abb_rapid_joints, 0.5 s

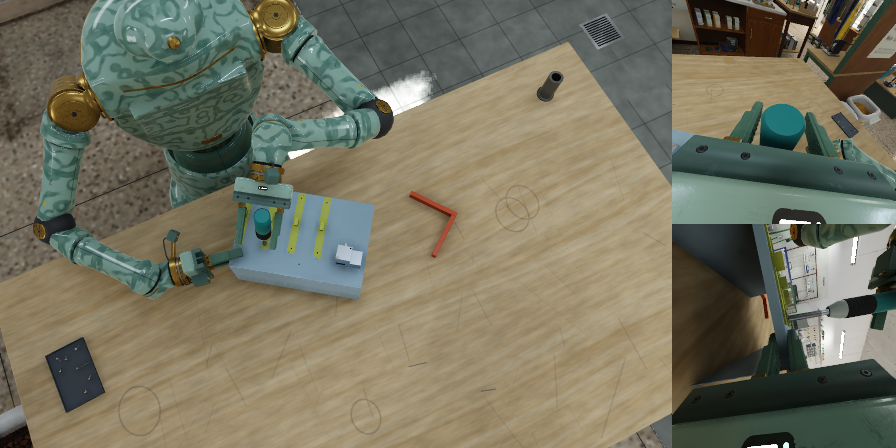R joints 47 40 -42 102 143 -48 26, 532 -53 129, 15 99 0, 0 0 100, 12. L joints 90 26 -54 121 67 -91 79, 583 0 315, 76 -53 -38, -54 -84 8, 58. Torso joints 188. Base. Camera 943 8 1384, -29 13 -95, 43 90 0
T_ROB_R: MoveAbsJ [47.4,40.2,-42.4,102.4,142.8,-48.3,25.9], vmax, fine, tool0;
T_ROB_R: g_MoveTo 12.3;
T_ROB_L: MoveAbsJ [90.2,25.9,-54.4,121.3,66.5,-91.1,79.3], vmax, fine, tool0;
T_ROB_L: g_MoveTo 57.6;
Set_torso [188.0];
Set_base [0.0,0.0,0.0];

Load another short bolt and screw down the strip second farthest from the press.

T_ROB_R: MoveAbsJ [47.4,40.1,-42.6,102.4,142.6,-48.1,26.0], vmax, fine, tool0;
T_ROB_R: g_MoveTo 0.2;
T_ROB_L: MoveAbsJ [90.1,26.0,-54.3,121.4,66.5,-91.0,79.2], vmax, fine, tool0;
T_ROB_L: g_MoveTo 51.9;
Set_base [-0.2,0.0,0.0];
